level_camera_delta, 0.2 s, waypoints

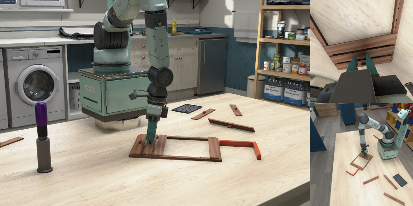R -10 439 1301, -14 99 1, -11 0 -99, 28. Camera 1243, 0 24 97, 100 -1 0

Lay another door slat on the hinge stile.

R518484505500502500504
